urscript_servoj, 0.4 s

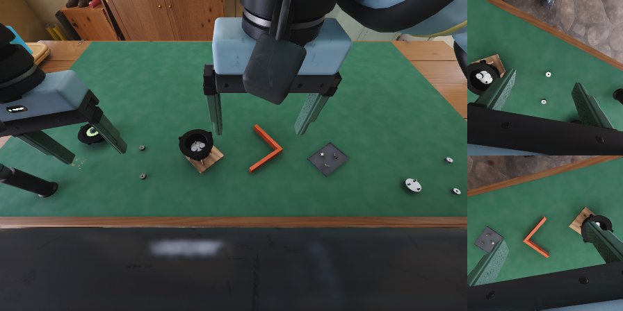R joints 131 17 -67 114 -71 109 -78, 363 -38 289, -1 0 -100, 0 100 0, 110. L joints 132 61 -77 131 -65 102 -94, 355 243 233, -9 -5 -99, -21 98 -3, 80. Torso joints 350. Head 0 59. Camera 201 0 475, 51 0 -86, 0 -100 0
servoj([2.2795, 0.3005, -1.1735, 1.9840, -1.2307, 1.9025, -1.3671]) # right
rq_move(0) # right
servoj([2.2954, 1.0654, -1.3512, 2.2813, -1.1426, 1.7732, -1.6437]) # left
rq_move(69) # left
set_torso([0.350])
set_head([0.0001, 1.0342])

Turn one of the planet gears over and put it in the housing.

servoj([2.2787, 0.3006, -1.1747, 1.9843, -1.2309, 1.9024, -1.3671]) # right
servoj([2.1460, 1.1250, -1.4660, 2.1957, -1.3097, 1.6641, -1.7092]) # left
rq_move(182) # left
